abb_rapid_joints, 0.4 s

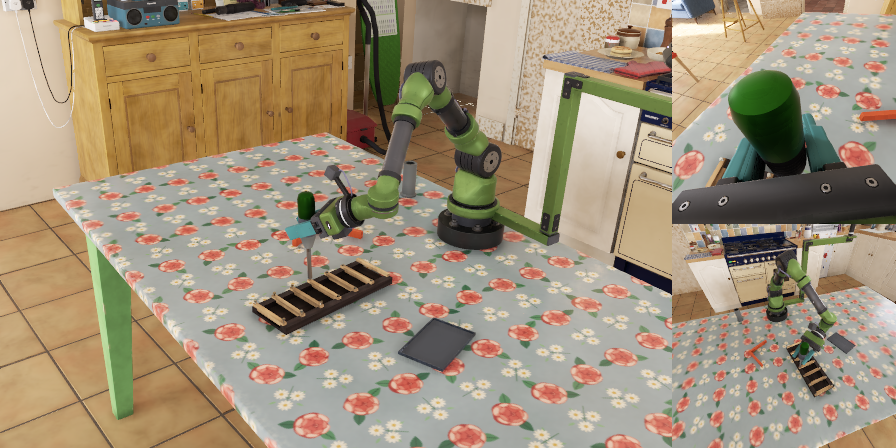R joints -2 39 23 98 -112 90 -80, 514 -22 151, 42 -78 -47, -86 -50 6, 42. Camera 1245 1129 814, -53 -73 -43, -82 58 2
MoveAbsJ [-2.0,38.6,23.2,97.7,-111.6,90.2,-80.1], vmax, fine, tool0;
g_MoveTo 42.2;

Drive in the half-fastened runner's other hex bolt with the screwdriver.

MoveAbsJ [-1.9,38.9,23.2,97.8,-111.8,90.0,-79.2], vmax, fine, tool0;
g_MoveTo 32.6;
